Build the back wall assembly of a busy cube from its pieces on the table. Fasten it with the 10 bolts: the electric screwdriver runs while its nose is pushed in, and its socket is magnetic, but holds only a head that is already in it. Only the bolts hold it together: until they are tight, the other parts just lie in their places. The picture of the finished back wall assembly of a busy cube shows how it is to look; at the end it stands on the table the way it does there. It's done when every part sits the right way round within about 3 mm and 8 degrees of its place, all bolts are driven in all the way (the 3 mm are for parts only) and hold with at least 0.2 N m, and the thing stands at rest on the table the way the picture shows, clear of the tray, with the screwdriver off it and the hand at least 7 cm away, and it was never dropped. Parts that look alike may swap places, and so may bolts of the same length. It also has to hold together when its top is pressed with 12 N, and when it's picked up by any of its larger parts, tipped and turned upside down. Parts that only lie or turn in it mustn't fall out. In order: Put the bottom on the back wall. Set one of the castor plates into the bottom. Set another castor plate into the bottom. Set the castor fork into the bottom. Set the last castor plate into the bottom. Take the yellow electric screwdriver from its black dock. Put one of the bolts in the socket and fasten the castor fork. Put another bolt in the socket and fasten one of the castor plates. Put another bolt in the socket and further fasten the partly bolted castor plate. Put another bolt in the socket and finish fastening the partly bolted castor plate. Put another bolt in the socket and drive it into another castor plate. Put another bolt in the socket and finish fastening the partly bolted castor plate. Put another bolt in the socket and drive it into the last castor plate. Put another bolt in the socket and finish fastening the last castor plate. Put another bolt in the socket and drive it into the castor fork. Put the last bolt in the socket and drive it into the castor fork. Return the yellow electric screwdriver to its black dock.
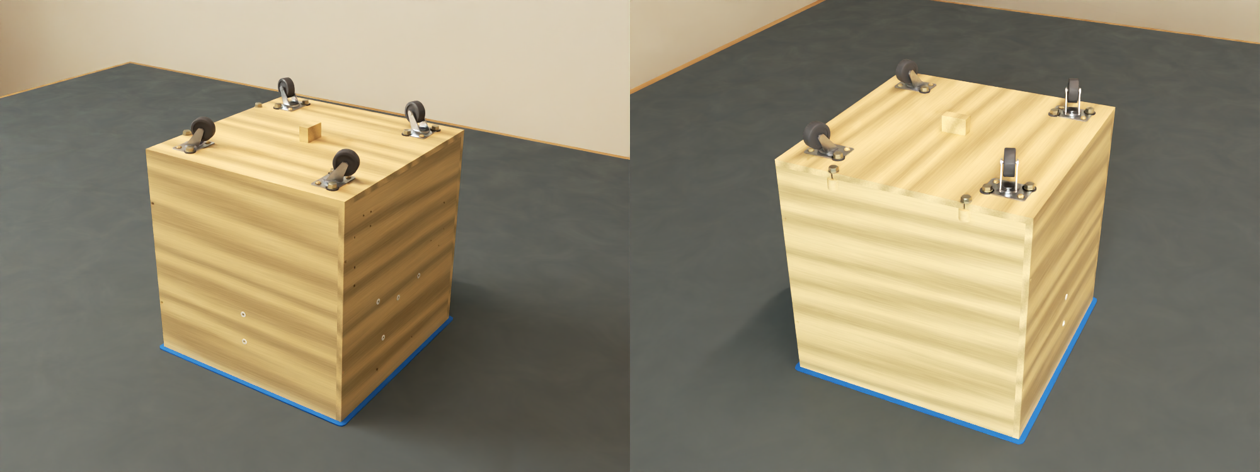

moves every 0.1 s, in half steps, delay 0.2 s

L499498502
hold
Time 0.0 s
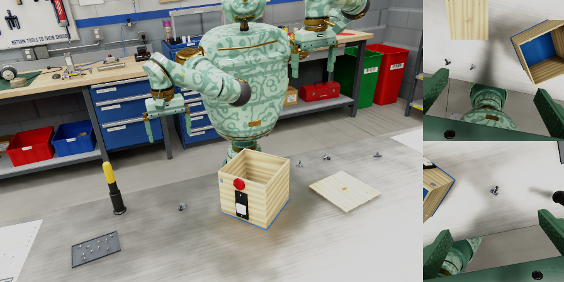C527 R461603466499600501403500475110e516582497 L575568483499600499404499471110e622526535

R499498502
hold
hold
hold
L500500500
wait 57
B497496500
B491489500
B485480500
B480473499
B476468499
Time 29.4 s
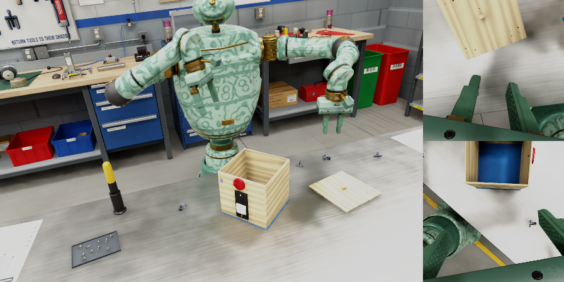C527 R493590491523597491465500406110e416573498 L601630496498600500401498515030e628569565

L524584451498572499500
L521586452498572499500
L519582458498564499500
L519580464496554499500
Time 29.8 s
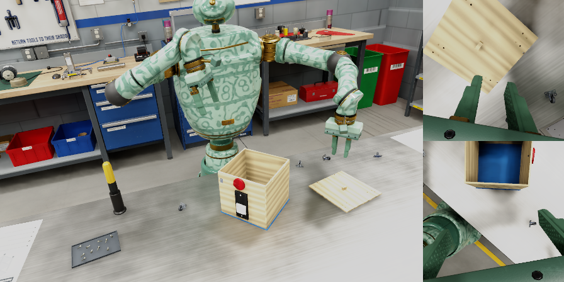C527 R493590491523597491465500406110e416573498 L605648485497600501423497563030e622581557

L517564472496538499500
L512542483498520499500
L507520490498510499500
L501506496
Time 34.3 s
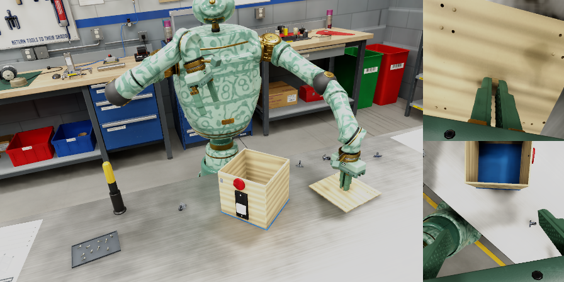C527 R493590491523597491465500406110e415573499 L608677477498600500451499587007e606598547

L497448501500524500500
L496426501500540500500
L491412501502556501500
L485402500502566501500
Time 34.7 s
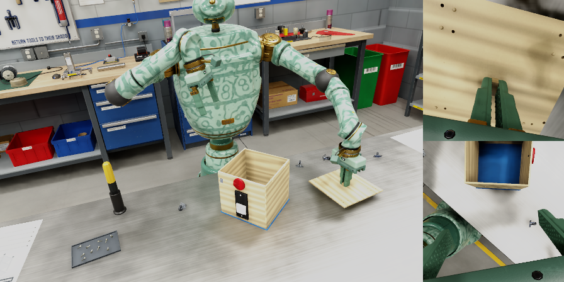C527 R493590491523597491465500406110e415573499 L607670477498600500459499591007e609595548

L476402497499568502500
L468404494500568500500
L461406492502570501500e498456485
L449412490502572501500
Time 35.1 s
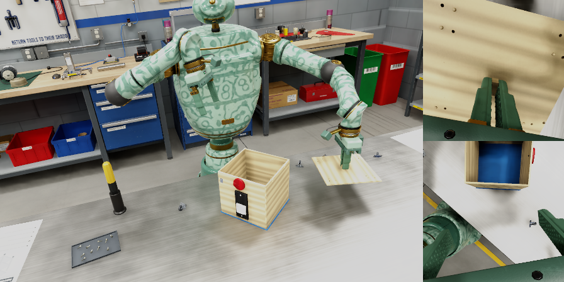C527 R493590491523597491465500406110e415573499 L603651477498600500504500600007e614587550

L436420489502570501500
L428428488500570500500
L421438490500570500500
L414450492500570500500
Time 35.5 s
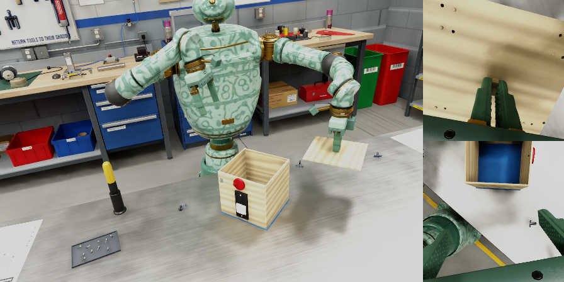C527 R493590491523597491465500406110e415573499 L592632476499600502554499584007e613579546

L408458493500568500500
L407472490502568501500
L404482487502570501500
L402492486499570502500
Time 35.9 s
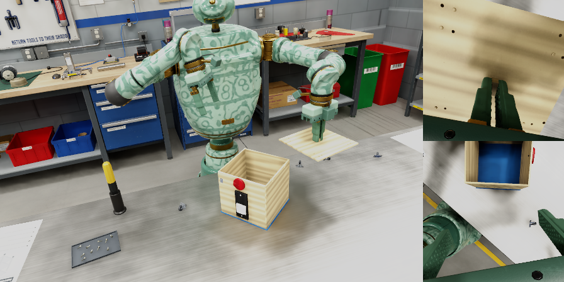C527 R493590491523597491465500406110e416573499 L574621475500600502589499545007e606575540

L402502491497568501500
L402510491498568499500
L402518491500568500500
L403522489500560500500
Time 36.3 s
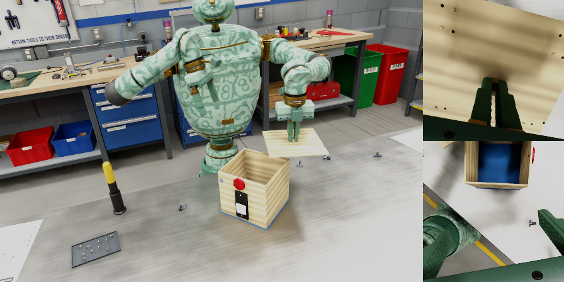C527 R493590491523597491465500406110e416573499 L553619473500600502600500494007e592576533

L407528488500550500500
L421530490497532501500
L437534493497516501500
L463532497
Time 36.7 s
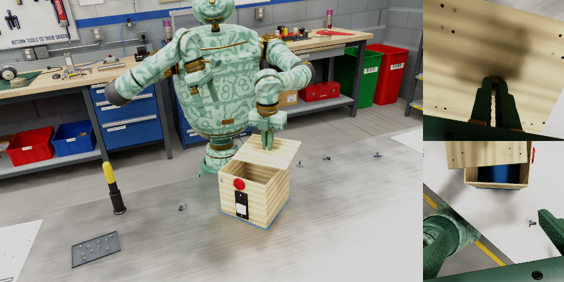C527 R493590491523597491465500406110e416573499 L533624471501600502587500450007e575580527

L482528499
L496520501
L499514502500500500500
hold
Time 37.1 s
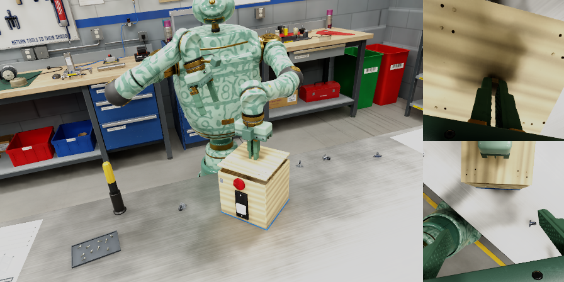C527 R493590491523597491465500406110e416573499 L524631470501600501583500444007e566584527

hold
hold
hold
hold
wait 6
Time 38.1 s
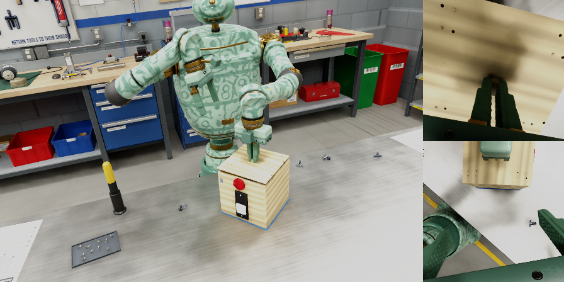C527 R493590491523597491465500406110e415573499 L523633470501600501583500444007e566585527

hold
L499500502
L500502500
L500504500
L500504500
L500506500
L500508500
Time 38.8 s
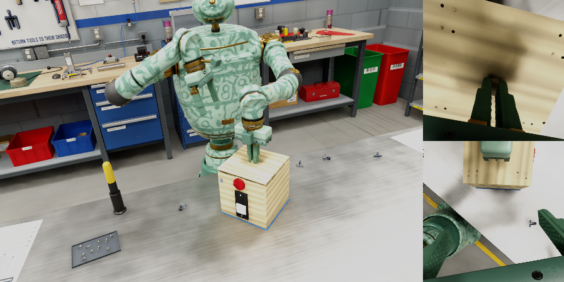C527 R493590491523597491465500406110e415573499 L523634470501600502583500444007e566585527

L502508501
L502506501
L501506503
L499498502
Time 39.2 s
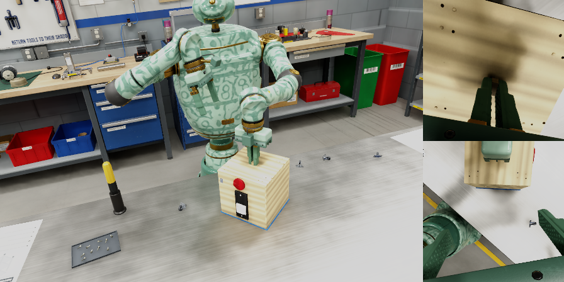C527 R493590491523597491465500406110e415573499 L524635470501600501583500444007e566586527

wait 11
L499500502
L499500504
L501500504
L501500503
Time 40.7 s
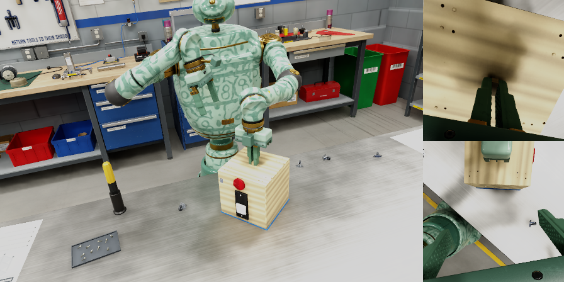C527 R493590491523597491465500406110e415573499 L524635470501600501583500444007e566586527

hold
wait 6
L499500502500500500515
hold
hold
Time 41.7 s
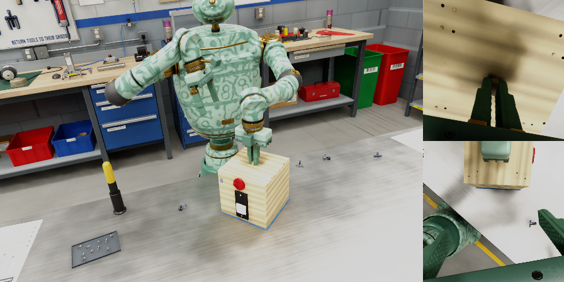C527 R493590491523597491465500406110e415573499 L524635470501600501583500444007e566587528

L500500500
hold
hold
hold
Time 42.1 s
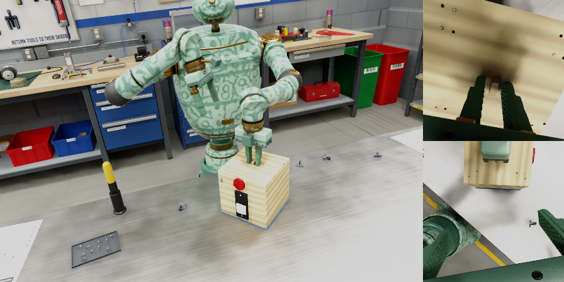C527 R493590491523597491465500406110e415573499 L524636470501600501583500444022e566587528

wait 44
R498502499500502500478 L499496502
R489514495502506501500 L499490502
R478530489503510503472 L503482505500500500504
R466552481506518506500 L512474514500496500500
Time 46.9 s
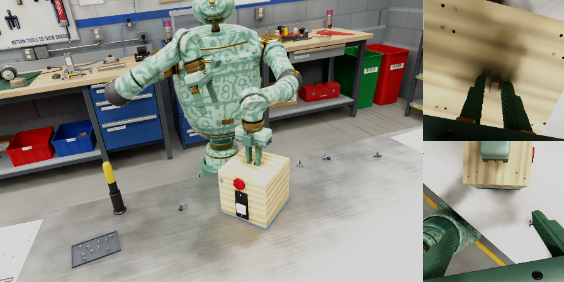C527 R493591491523597491464500407088e415573499 L524635470501600501583500444022e566587528

R458570474508524507476 L525472527500492500500
R452580473510528509500e466546523 L541476544500488500500
R448582473510530509487 L555482561500484500500
R447584475507530511500 L563490574502480501500
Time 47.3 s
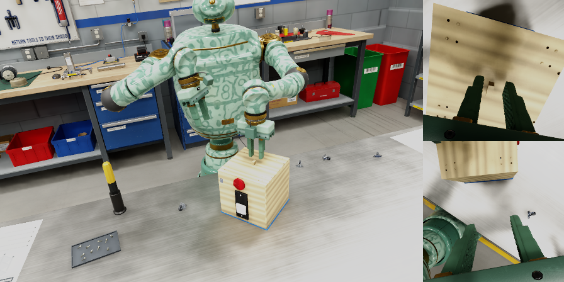C527 R485604486518598493450503413043e410579502 L527630475501600501585499447026e572585528

R449586476507530511500 L568496579502478501505
R451592475507532511500e479544527 L569500582502478501500
R451594475505532510500 L571502583504478499500
R453592477503530509500 L571506581504478499500
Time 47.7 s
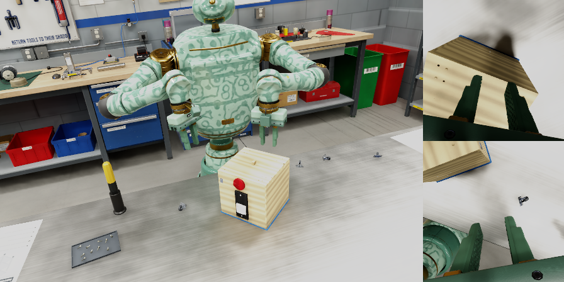C527 R474623480509600497431504427030e403588507 L541628490501600500592499460031e593586535

R455590478503528509500 L571508581502478501500
R463584478503524509500 L568516579502478501500
R469578480502518507500e505538516 L566524577504478499500
R477560487501510504500 L566532577504478499500
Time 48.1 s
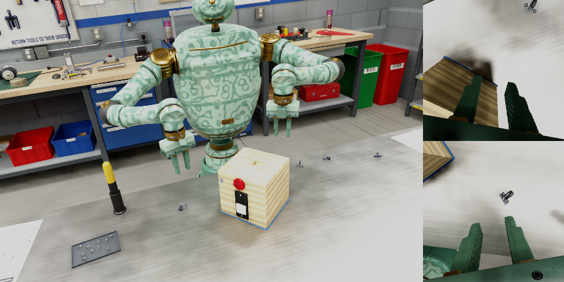C527 R464643474502600500417502444030e400596513 L556629506501600500597499475031e612585547

R485538493499506502500 L562538576502478501500
R495514496 L558548570502478501500
R500502500 L553558560503480499500
L543566545501484498500
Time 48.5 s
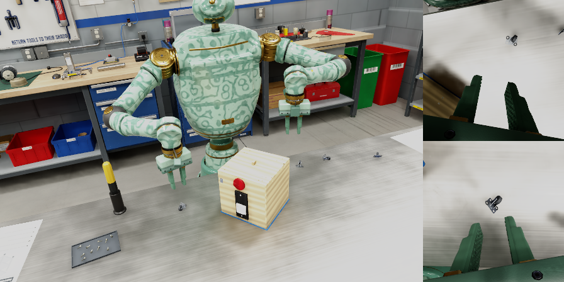C527 R459655471499600501413500451030e401603516 L569637522500600501600500492031e625587565

L530568530500488500500
L517554518
L508536507500498500500
L501516503
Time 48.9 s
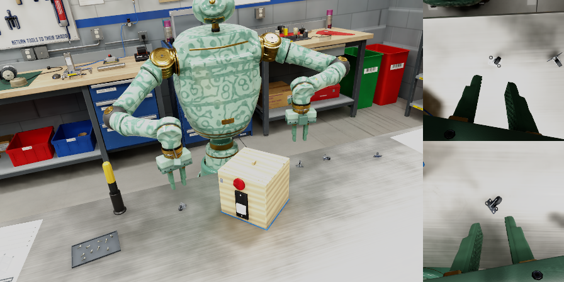C527 R459655471499600501413500451030e401603516 L577651530500600502600500503031e630592579

L499504502
hold
hold
hold
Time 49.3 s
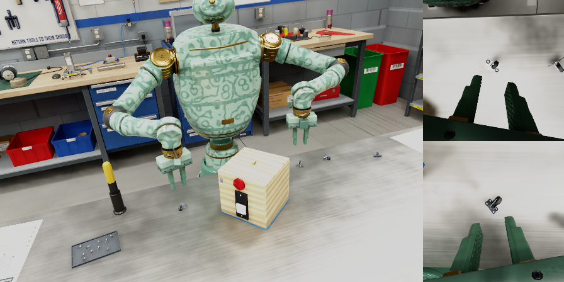C527 R459655471499600501413500451030e401603516 L578654531500600502600500503031e630594581

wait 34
R500502500503504499503
R499508497507512498500
R499516497514526496494
R497524495523540493500
R494530494531552493493
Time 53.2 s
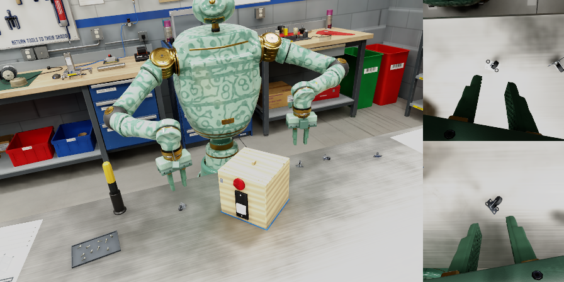C527 R459656471500600505410502457033e401603516 L578654531500600502600500503031e630594581

R494534494537558495500
R492534491539560497500
R492536491540558500500
R494536492541556504500
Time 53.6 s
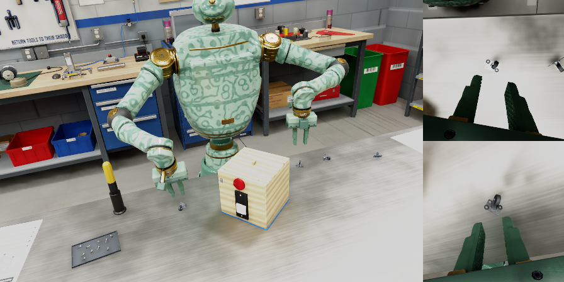C527 R458663469511596527401513497024e405604513 L578654531500600502600500503031e630594581

R494534492539550508500
R494530492531540508500
R496524492522526505500
R497516495511514504500
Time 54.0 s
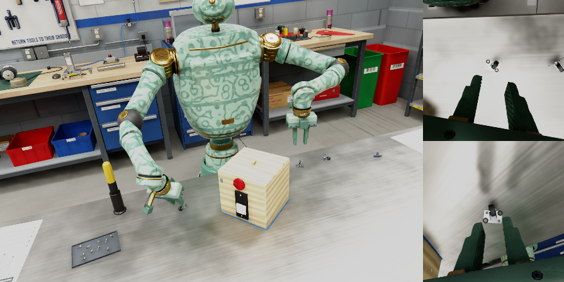C527 R456671466523585548408504538024e416605508 L578654531500600502600500503031e630594581

hold
R498500499
hold
hold
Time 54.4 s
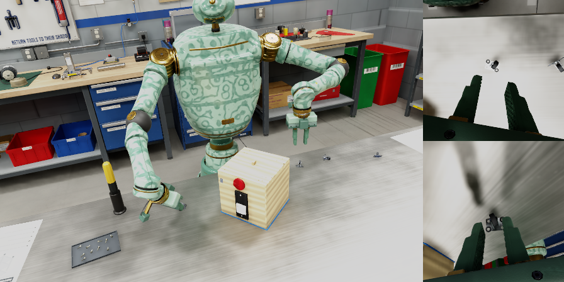C527 R456674465526581552412499547024e425605505 L578654531500600502600500503031e630594581

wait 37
R499500502
R501502504
R503506505
R504510508
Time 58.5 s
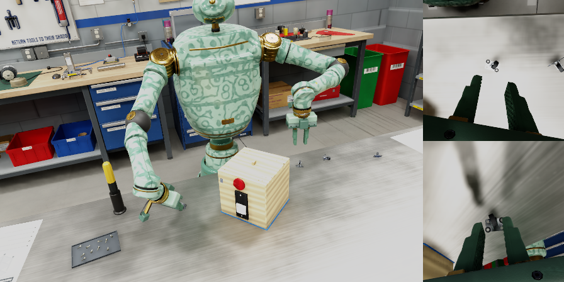C527 R455674465526582552412499547024e424605505 L578654531500600502600500503031e630594581

R507514511
R507516513
R505514510
R504510508
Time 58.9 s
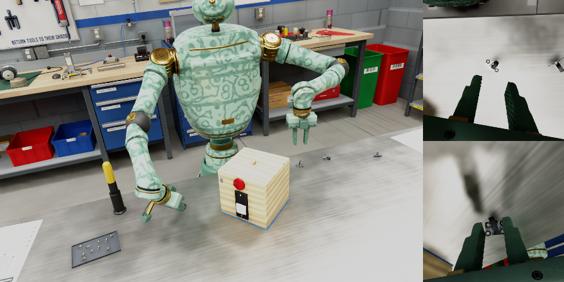C527 R457677467526582552412499547024e424607506 L578654531500600502600500503031e630594581

R503508505
hold
hold
R499500502500500500476
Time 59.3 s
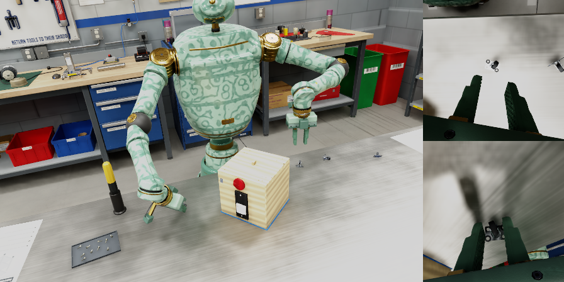C527 R457679468526582552412499547024e424608507 L578654531500600502600500503031e630594581

hold
hold
hold
hold
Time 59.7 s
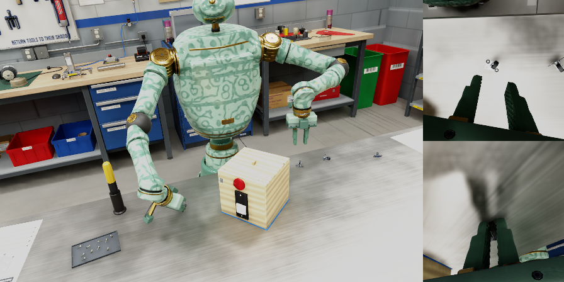C527 R457679468526582552412499547010e424608507 L578654531500600502600500503031e630594581

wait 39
R500496500500498500500
R499490502501496498500
R501480503497488495500
R504470501491476489500
R508460502487460481500
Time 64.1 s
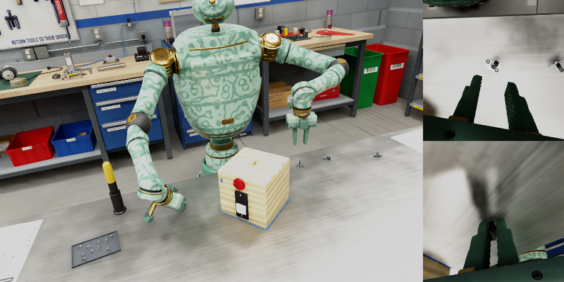C527 R457678469526581552411499545009e424608507 L578654531500600502600500503031e630594581

R507456504484446476500
R511456505481436473500
R514456509479430473500
R518456510482428471500
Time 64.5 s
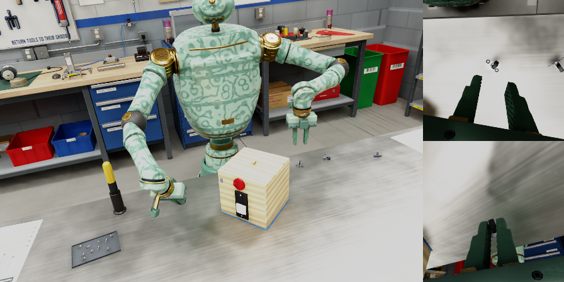C527 R459670469521583551403514518009e419606508 L578654531500600502600500503031e630594581

R519458508485430472500
R520462508487430475500
R522462509487428475500e508502496
R524460510487428473500
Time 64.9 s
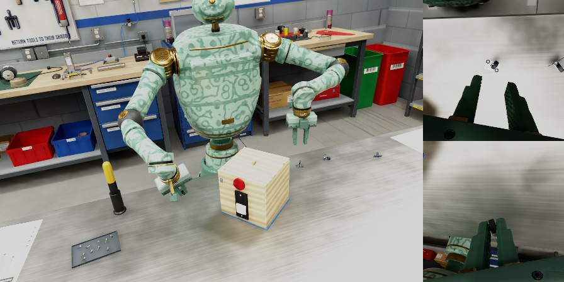C527 R463661471513587548412533464009e417605508 L578654531500600502600500503031e630594581

R526462510491428476500 L500498500
R528464511493428477500e513480485
R530468511493428477500e509472484
R528468511494428477500e510470482
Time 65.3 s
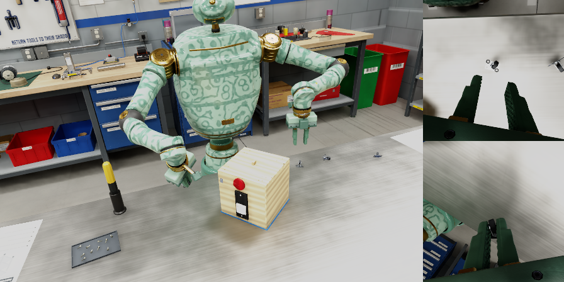C527 R468652474504590544452540422009e418604507 L578654531500600502600500503031e630594581

R530468511496426478500e514470481
R534470513496426478500e520474483
R538472514498426479500e524474484
R538474514500426481500e529472482
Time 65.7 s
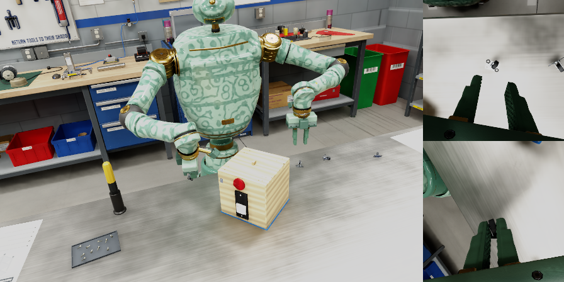C527 R474645477496592540507540409009e421598503 L578654531500600502600500503031e630594581

R538472512501426482500e531470482
R536472511504426480500e531468482
R536476513506426481500e532468485
R538478514505426483500e536472486
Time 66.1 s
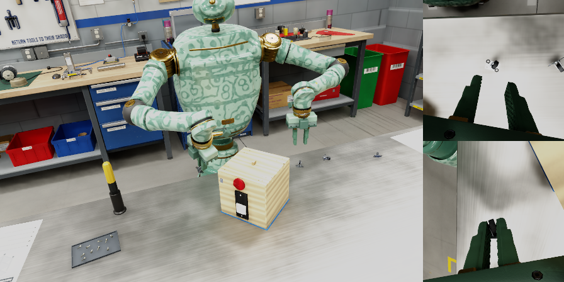C527 R481639480489593535561534428009e427592499 L578654531500600502600500503031e630594581

R538478514507426483500e537472488
R537480516509424484500e539472489
R539480516509424484500e542472492
R541482517510424486500e546472493
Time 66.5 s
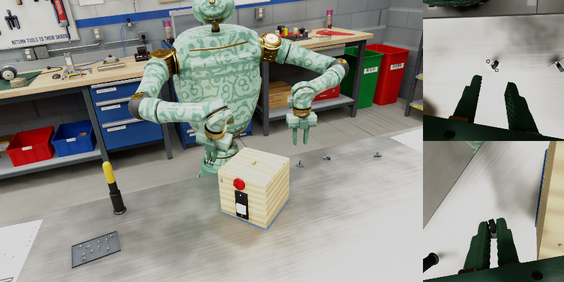C527 R488635482482593531593526475009e434586496 L578654531500600502600500503031e630594581

R540484514512426487500e548472494
R540486512514426488500
R540484512516426488500e552480501
R541486515518426489500e554474502
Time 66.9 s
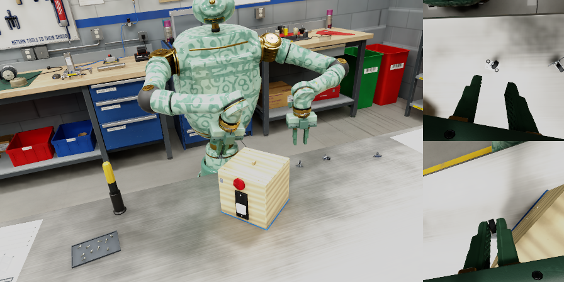C527 R497631485475593527593516532009e444579494 L578654531500600502600500503031e630594581

R543490517518428491500e555478504
R547496519517434493500e558488509
R550498520514448494500
R547502519510466495500e552496514
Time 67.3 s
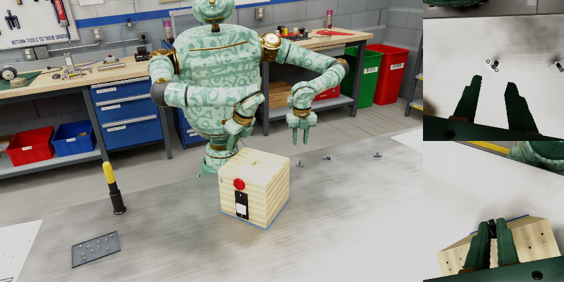C527 R506629487468592523562502578009e456575495 L578654531500600502600500503031e630594581

R540508514505482497500
R525506508501494498500
hold
R501500503
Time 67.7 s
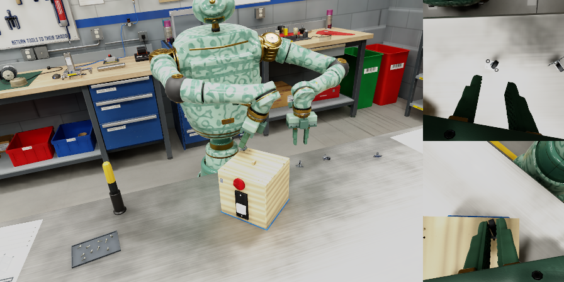C527 R516629490464591521538494592009e468574498 L578654531500600502600500503031e630594581

hold
hold
hold
hold
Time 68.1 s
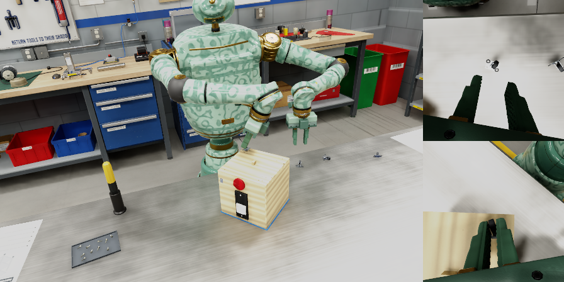C527 R518630490465591521538494592009e469575498 L578654531500600502600500503031e630594581

R500498500500498500500
hold
hold
hold
hold
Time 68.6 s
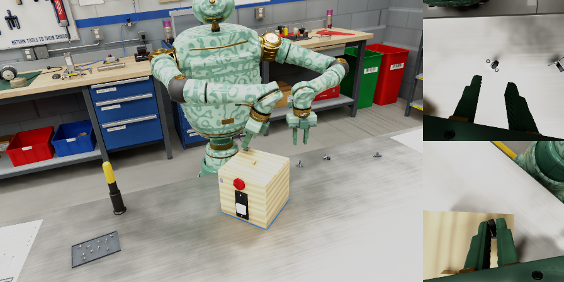C527 R518630490465591520537494593009e469575498 L578654531500600502600500503031e630594581

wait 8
R499500502
R499502502502502501500
R499504502501502503500
R502504501501502503500
R502504501501502503500
R499506502501502503500
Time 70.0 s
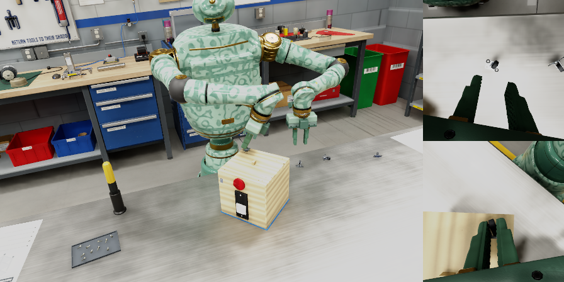C527 R518630490464591522538493592009e469575498 L578654531500600502600500503031e630594581

R499506502
R501506503
R502504501
R500502500
